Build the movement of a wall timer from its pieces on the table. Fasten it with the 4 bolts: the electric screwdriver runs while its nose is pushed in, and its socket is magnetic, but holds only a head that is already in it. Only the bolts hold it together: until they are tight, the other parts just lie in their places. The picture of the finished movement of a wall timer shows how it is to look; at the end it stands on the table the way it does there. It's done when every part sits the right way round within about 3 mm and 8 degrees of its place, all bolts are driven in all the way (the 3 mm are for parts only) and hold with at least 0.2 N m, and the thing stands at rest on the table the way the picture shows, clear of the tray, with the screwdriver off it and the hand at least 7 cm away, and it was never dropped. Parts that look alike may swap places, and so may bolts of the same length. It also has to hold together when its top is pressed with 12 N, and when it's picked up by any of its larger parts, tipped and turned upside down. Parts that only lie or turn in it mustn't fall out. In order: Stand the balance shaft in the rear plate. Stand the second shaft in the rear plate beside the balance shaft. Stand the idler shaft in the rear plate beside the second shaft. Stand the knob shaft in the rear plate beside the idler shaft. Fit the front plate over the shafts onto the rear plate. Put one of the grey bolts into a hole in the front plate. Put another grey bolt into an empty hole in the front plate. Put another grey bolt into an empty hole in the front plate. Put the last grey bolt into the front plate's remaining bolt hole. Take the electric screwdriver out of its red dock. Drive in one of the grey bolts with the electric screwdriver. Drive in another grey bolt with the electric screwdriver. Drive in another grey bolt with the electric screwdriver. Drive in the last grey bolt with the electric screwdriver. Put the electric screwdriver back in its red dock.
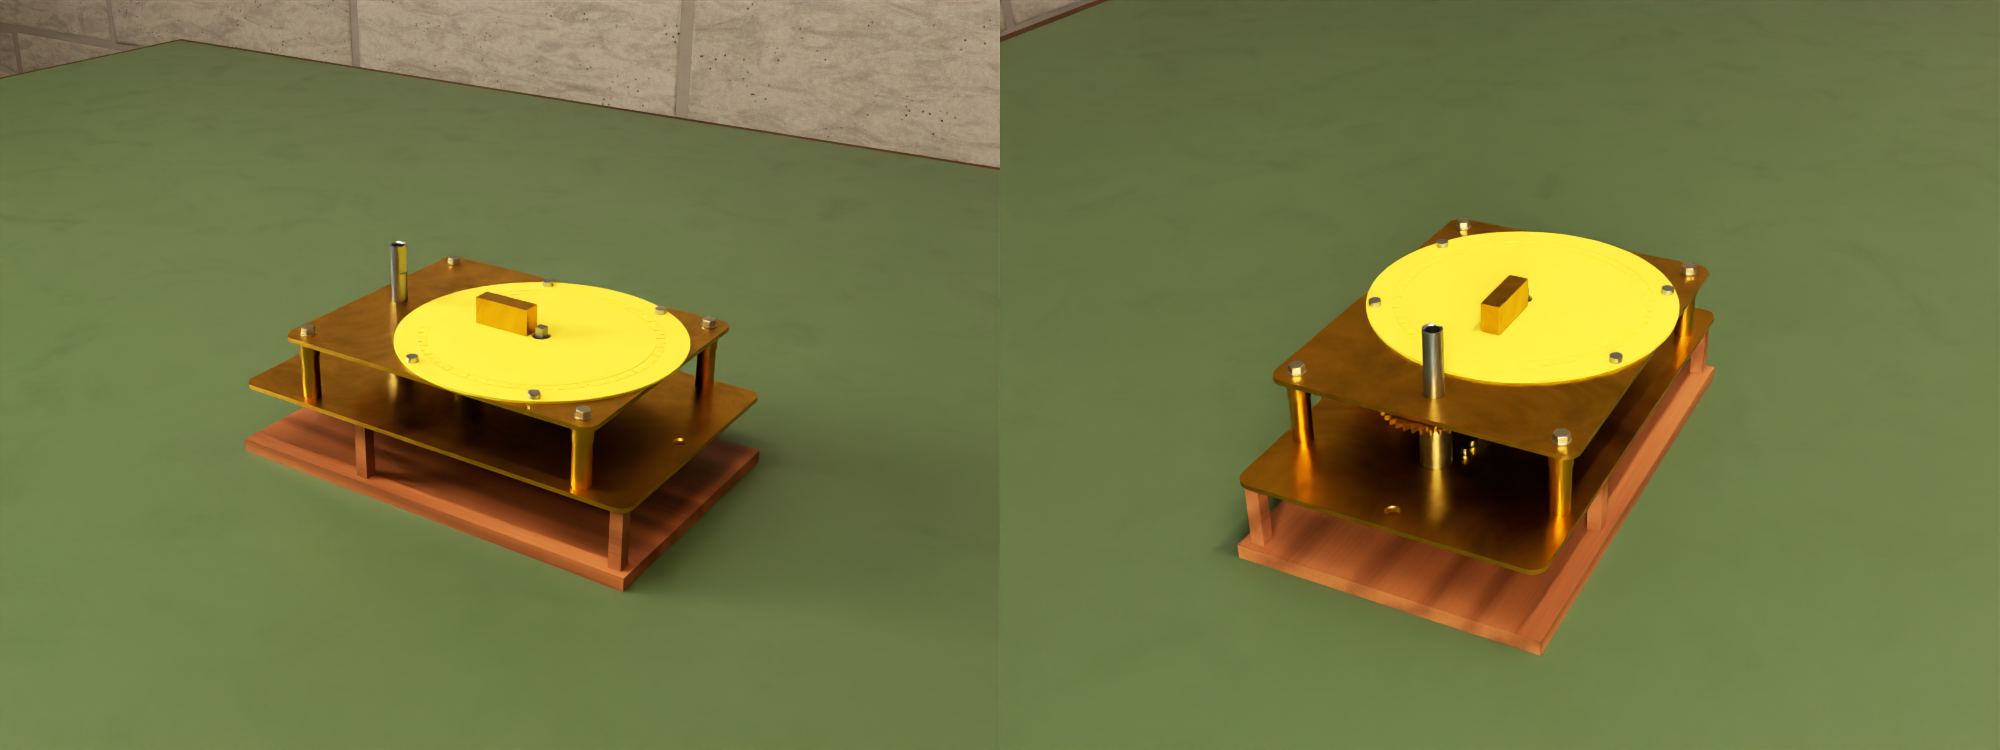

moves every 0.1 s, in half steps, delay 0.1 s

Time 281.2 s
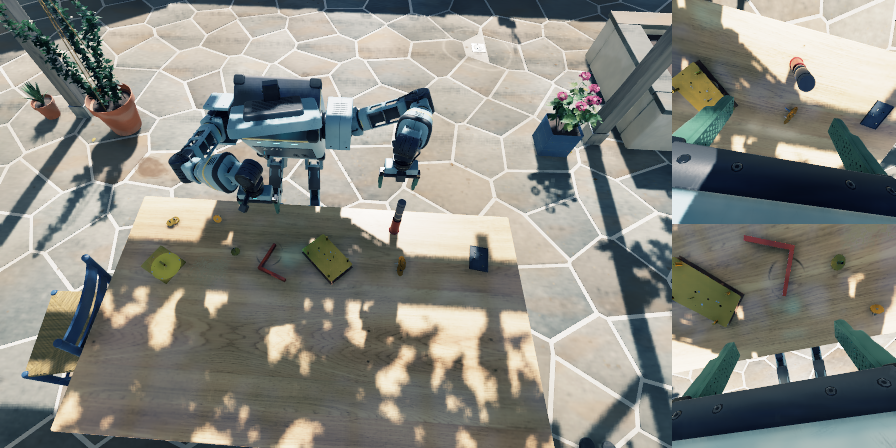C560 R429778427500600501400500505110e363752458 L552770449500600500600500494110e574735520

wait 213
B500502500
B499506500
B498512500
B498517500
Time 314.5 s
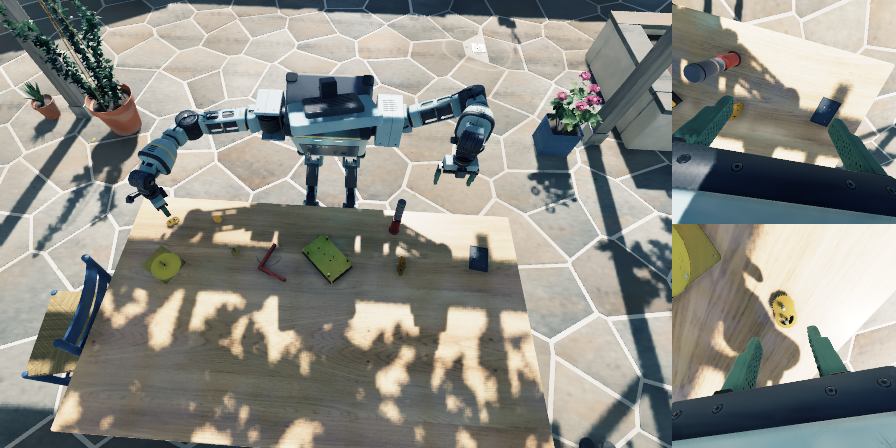C560 R312834459500600499435501576052e343775531 L603770454500600500600500494110e625735525

R507562505
R505554504
R502544503
R499532503
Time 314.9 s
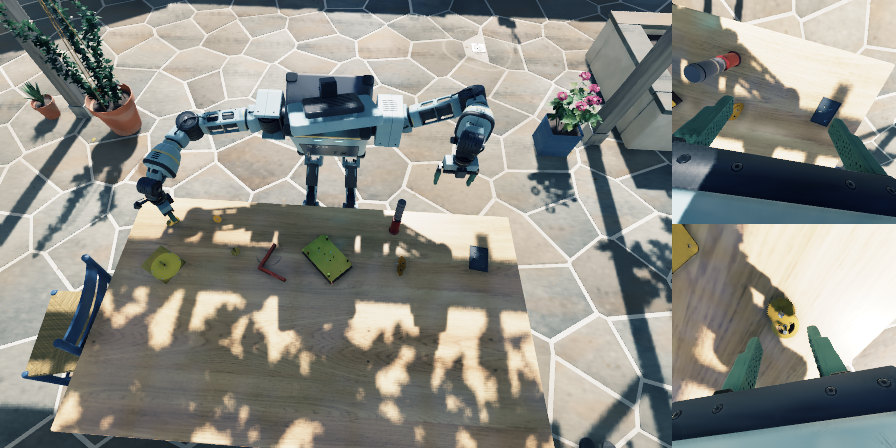C560 R313847461500600500435501576052e343777531 L603770454500600500600500494110e625735525

R498522501
R500514500500502500500
hold
hold
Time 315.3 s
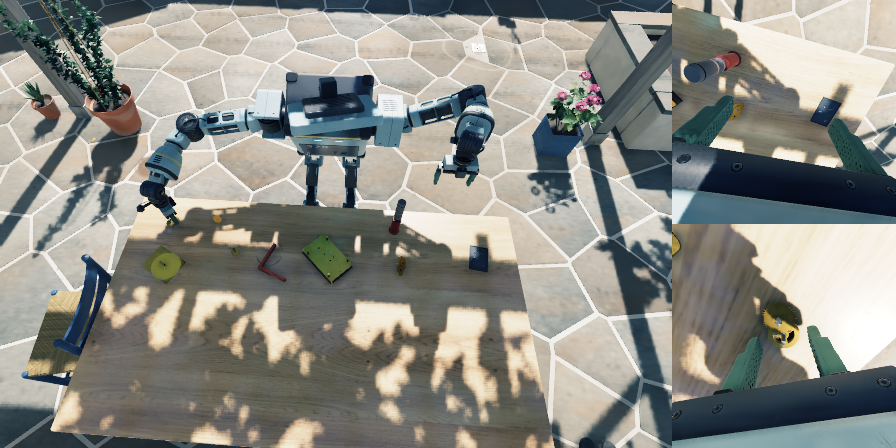C560 R313851461500600499435501576052e343777531 L603770454500600500600500494110e625735525

hold
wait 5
R500502500
R499506498
R499510498
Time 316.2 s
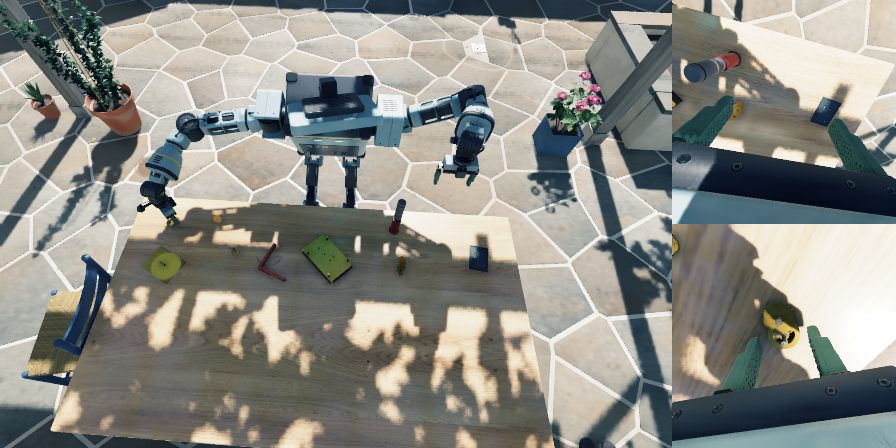C560 R313851461500600499435501576052e343777530 L603770454500600500600500494110e625735525

R500512500
R500512500
R500510500
R500506500
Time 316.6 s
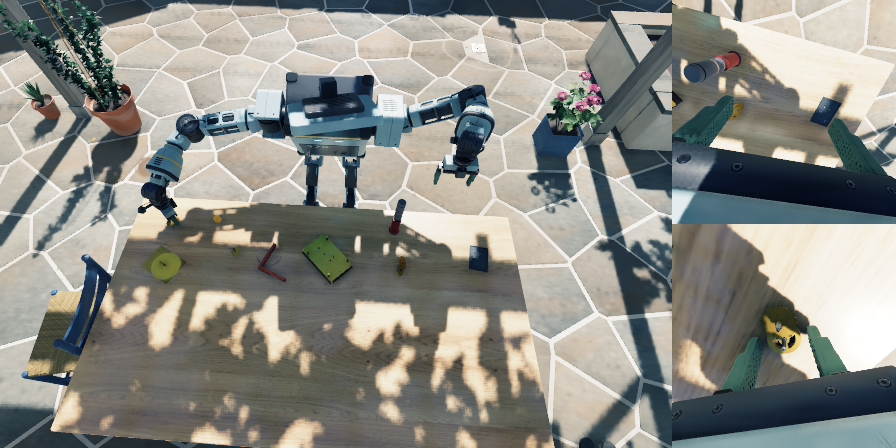C560 R313854461500600499435501576052e343778530 L603770454500600500600500494110e625735525

hold
hold
R500500500500498500460
R500500500500498500460
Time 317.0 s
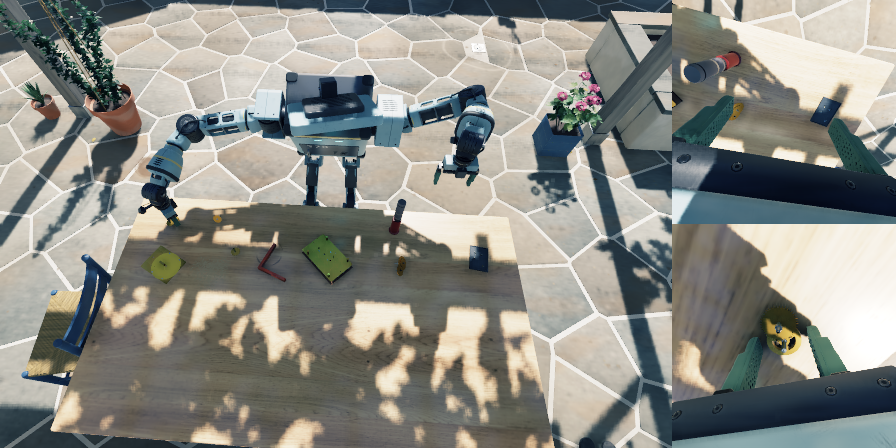C560 R313854461500600499435501576043e343778530 L603770454500600500600500494110e625735525

R500500500500500500460
R500500500500500500490
R500500500500500500490
R500500500500500500490
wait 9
R500496500
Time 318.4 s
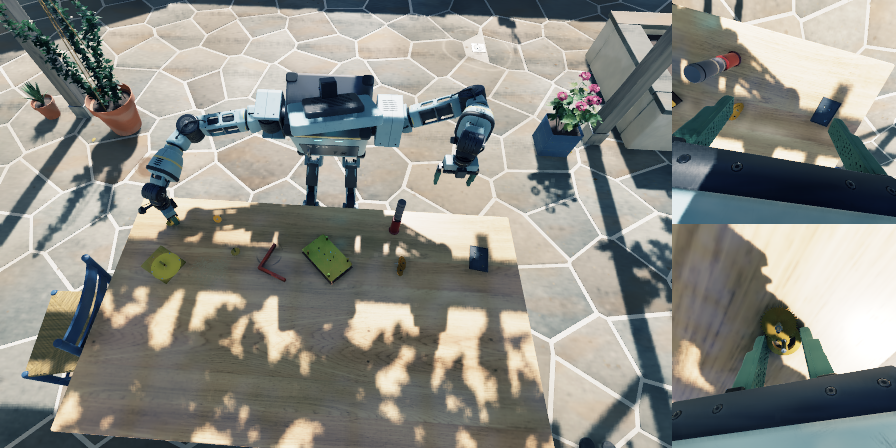C560 R313854461500600499435501576037e343778530 L603770454500600500600500494110e625735525

R500488500
R500472500
R499458498
R499446498
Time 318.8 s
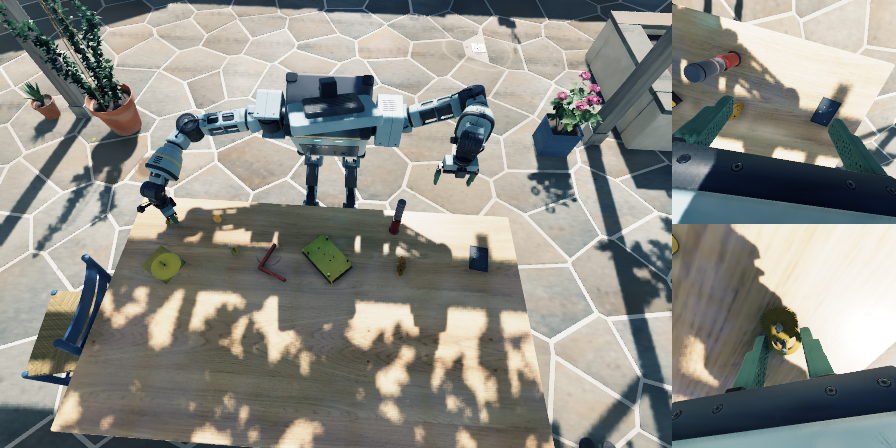C560 R312849461500600499435501576037e343777531 L603770454500600500600500494110e625735525

R499442498
R499454498
R500474500
R500490500
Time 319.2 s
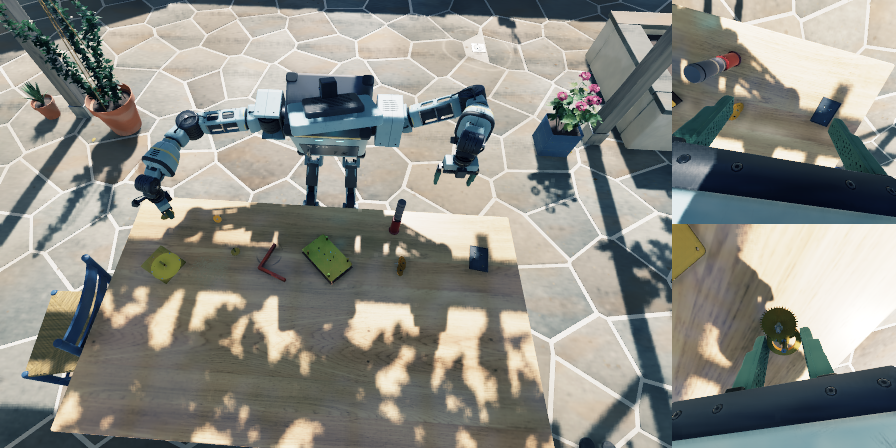C560 R312839460500600499435501576037e343775532 L603770454500600500600500494110e625735525

hold
hold
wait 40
R502498499
R511498499500498500500
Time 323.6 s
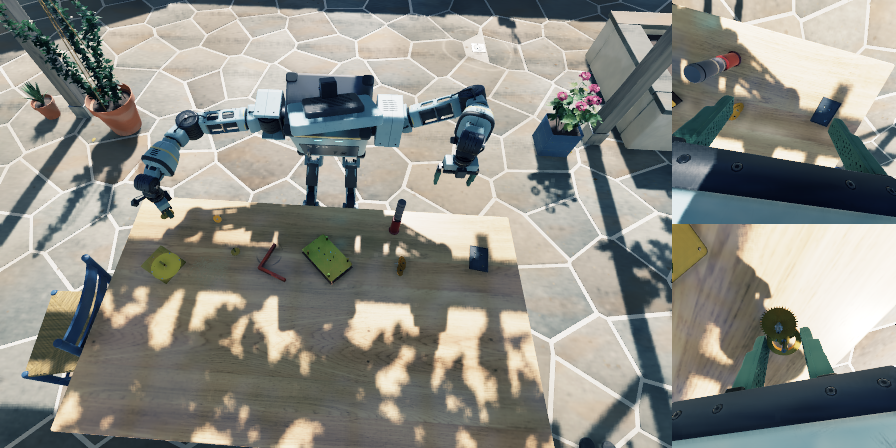C560 R312839460500600499435501576037e343775532 L603770454500600500600500494110e625735525

R523500496500494500500
R546500492500488500500
R564498487500484500500
R578496483500482500500
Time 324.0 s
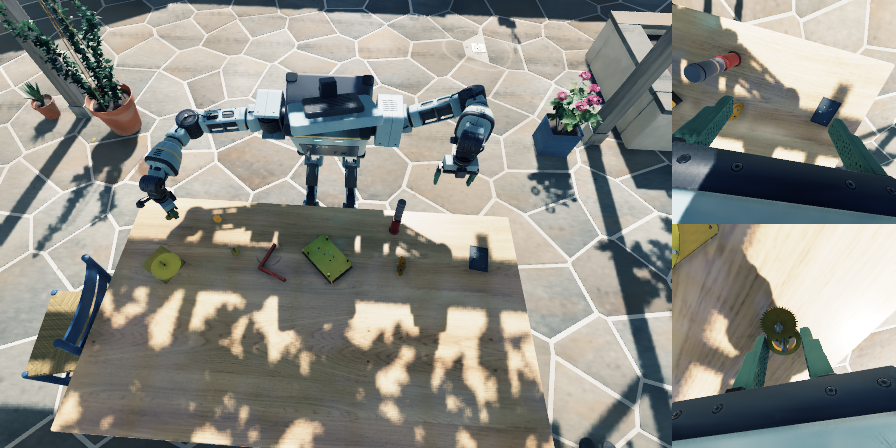C560 R322839459500600499429500570037e343775534 L603770454500600500600500494110e625735525

R589494482500478500500
R594494479500476500500
R596494478502476499500
R595496476501478497500
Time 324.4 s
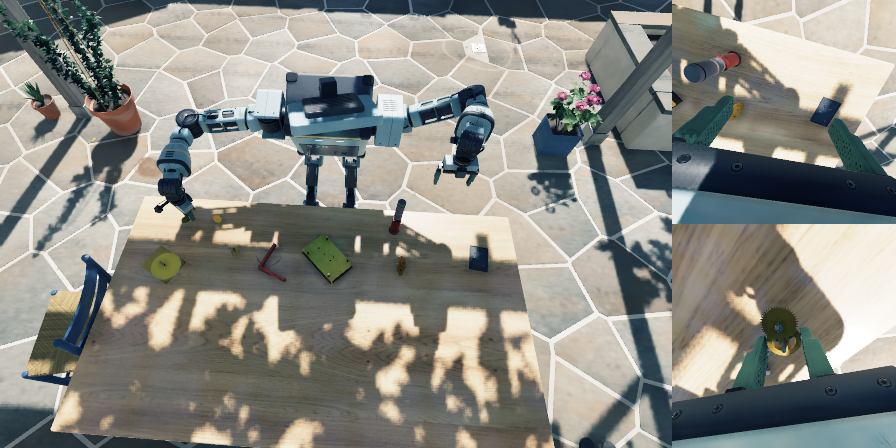C560 R341838455500600500418500557037e343775533 L603770454500600500600500494110e625735525

R591496474499478498500
R592496475500476500500e504498466
R593496477500476500500
R596494478499476498500
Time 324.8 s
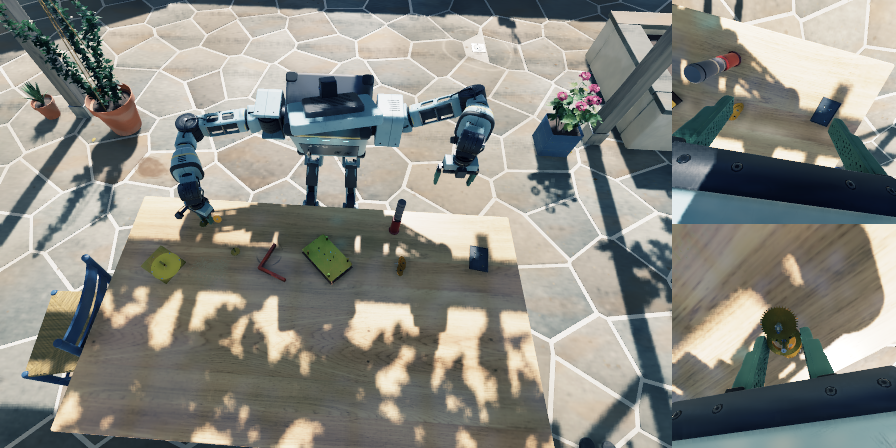C560 R361837450500600499409500542037e344775526 L603769454500600500600500494110e625734525

R597498480502478499500
R591496478500478500500e512502447
R589498479500476500500
R589496479499476498500
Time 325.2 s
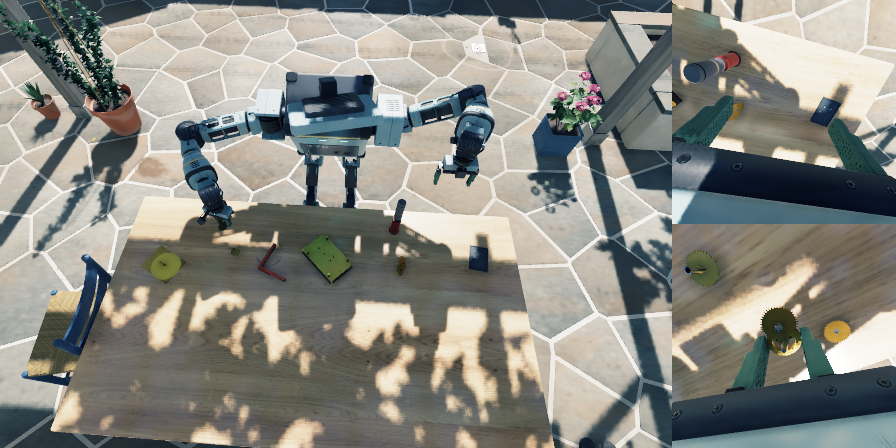C560 R381836446500600500403500526037e346777515 L603770454500600500600500494110e625735525

R592498480499478498500
R589500479500478500500
R589498479500476500500
R588496480500478500500e534500435
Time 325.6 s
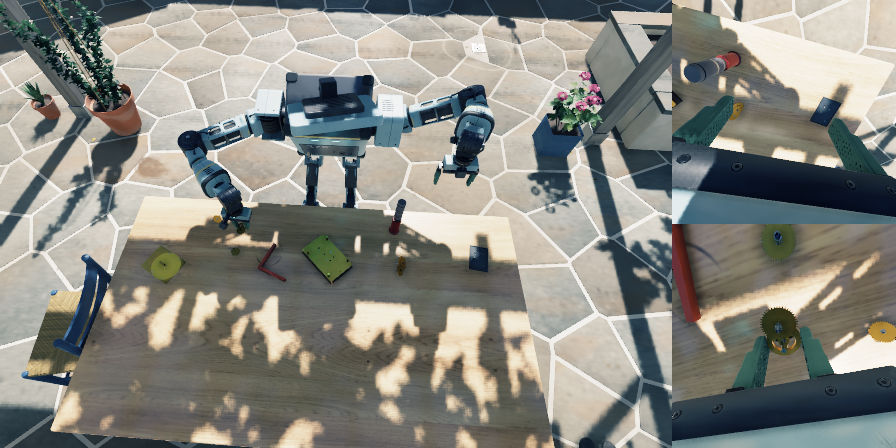C560 R401836442500600500400500509037e352778502 L603769454500600500600500494110e625735525

R588496480500478500500
R589494479500478500500
R591496478499478498500
R592496475499478498500
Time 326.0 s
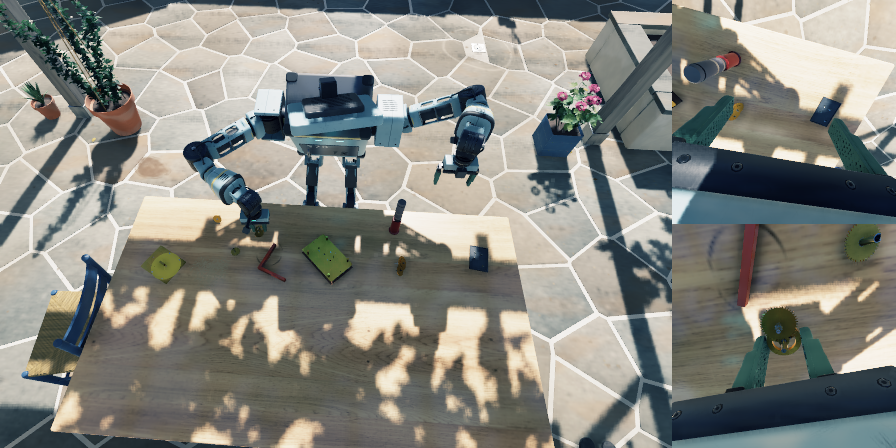C560 R421835438500600500400500492037e361779488 L603770454500600500600500494110e625735525

R592496475500476500500e559498434
R593494477500476500500
R595492481500476500500
R592490480500478500500
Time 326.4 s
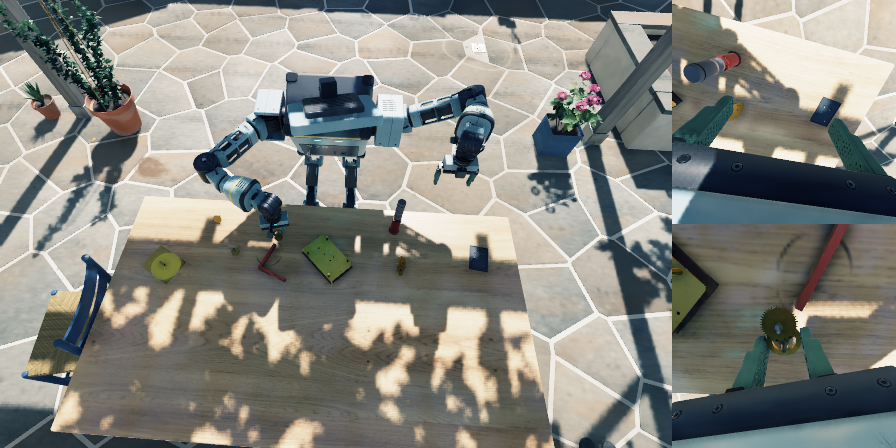C560 R441834433500600500403500475037e375779474 L603770454500600500600500494110e625735525

R590490476499478498500
R591494478499476498500
R593498482500476500500
R592498480498478501500
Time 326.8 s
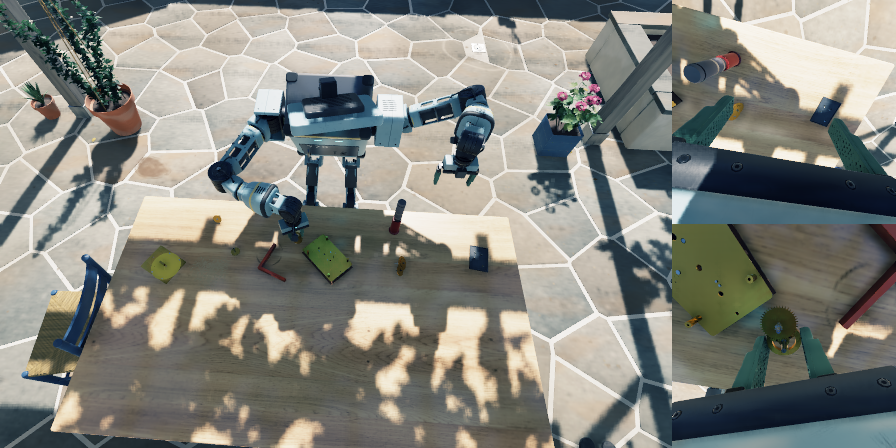C560 R461832429500600500409500458037e392779464 L603770454500600500600500494110e625735525

R591498478498478501500e585492468
R595496473499476498500
R596496471499476498500
R586500477500480500500
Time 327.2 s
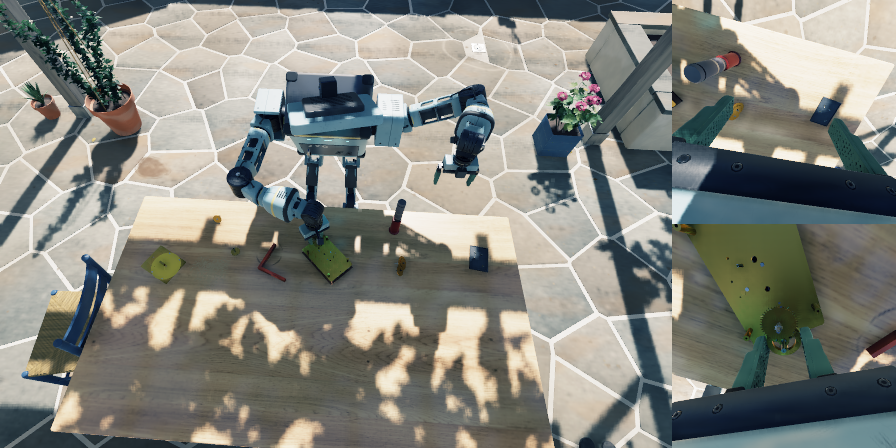C560 R481832424500600500418500443037e412778458 L603770454500600500600500494110e625735525

R571506483498482501500
R551514489497486499500
R531522494499492498500
R512520498
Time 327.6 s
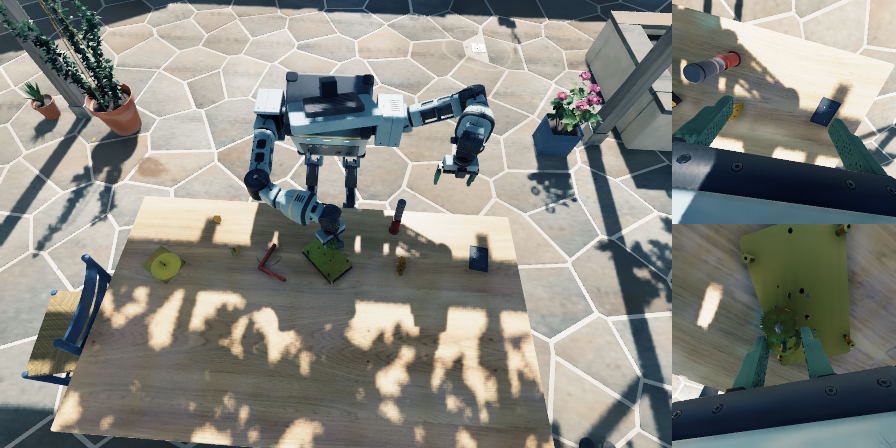C560 R493834421500600500424500435037e424779457 L604770454500600500600500494110e625735525

R503514501
R500506500
hold
hold
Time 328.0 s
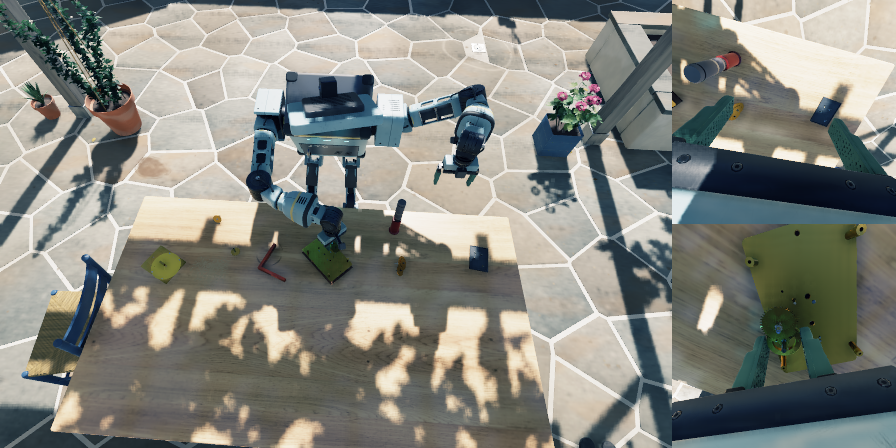C560 R493836421501600500424500435037e424780457 L603770454500600500600500494110e625735525

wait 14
R501502502
R500508504
R498516505501498502500
R498526505
R500532504
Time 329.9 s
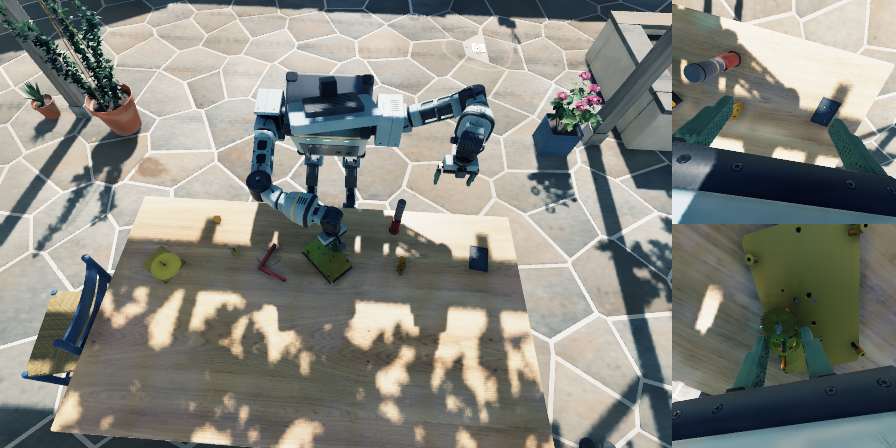C560 R493839422500600500424500435037e424781457 L603770454500600500600500494110e625735525

R501530502
R500524500
R500516500
R500508500
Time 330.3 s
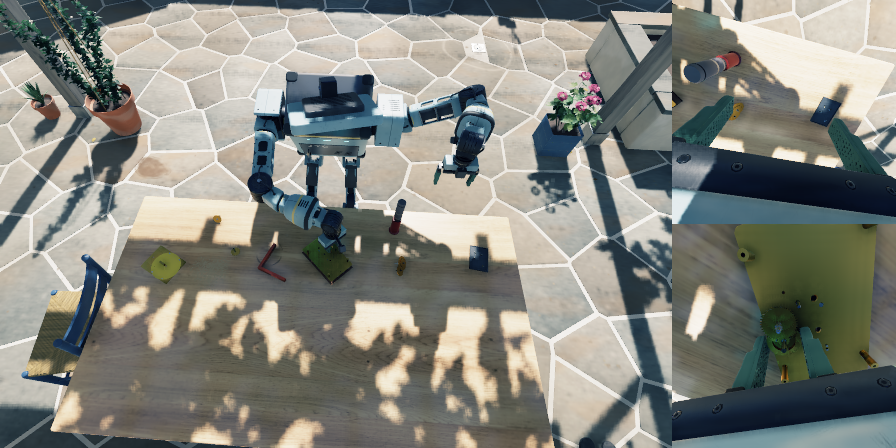C560 R493845423500600500424500435037e424784458 L603770454500600500600500494110e625735525

hold
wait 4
R500500500
R501502502
hold
